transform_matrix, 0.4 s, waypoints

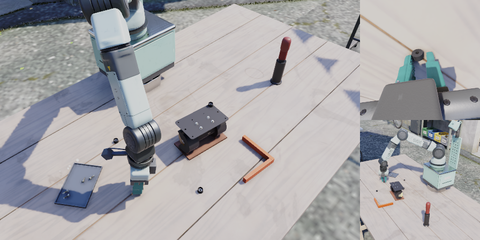R 419 -347 20, -9 -13 -99, 80 -60 0, 23. Camera 879 -612 814, -51 49 -71, 70 71 -1
matrix: 0.593 0.800 -0.092 0.419 0.790 -0.600 -0.127 -0.347 -0.157 0.003 -0.988 0.020; gripper: 0.023

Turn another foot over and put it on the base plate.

matrix: 0.594 0.800 0.082 0.417 0.792 -0.600 0.113 -0.349 0.140 -0.002 -0.990 0.017
